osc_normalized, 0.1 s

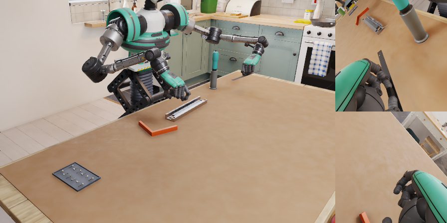R 525 -326 143, 0 -1 -100, 96 27 0, 29, tips 16 16 107, 16 77 108, 6 44 74, -10 40 66, -22 39 59. L 483 395 82, 1 0 -100, 15 99 0, 6, tips 18 -32 106, 18 -61 108, 7 -45 65, -10 -42 58, -21 -41 52. Base. Camera 1334 -1307 658, -60 69 -41, 75 66 1

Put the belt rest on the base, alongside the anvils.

[0.000, 0.000, 0.000, 0.000, 0.000, 0.000, 0.39, 0.000, 0.000, 0.000, 0.000, 0.000, 0.000, 0.000, 0.000, 0.000, 0.000, 0.000, 0.000, 0.000, 0.000, 0.000, 0.001, 0.000, 0.117, 0.000, 0.000, 0.000, 1.00, 0.000, 0.000, 0.000, 0.000, 0.000, 0.000, 0.000, 0.000, 0.000, 0.000, 0.000, 0.000, 0.000, 0.000, 0.000, 0.000, 0.000, 0.000]
